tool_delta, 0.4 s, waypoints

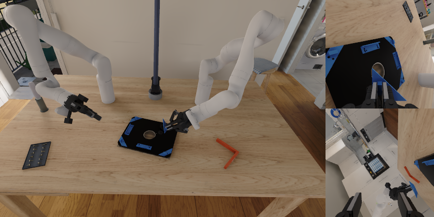R -293 558 602, 85 13 -50, 21 80 56, 56. L 62 643 630, -74 66 12, -55 -70 46, 7. Camera 783, 2 64 77, 100 -4 0

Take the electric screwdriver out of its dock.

R466426383518529532500 L447502496548485485493
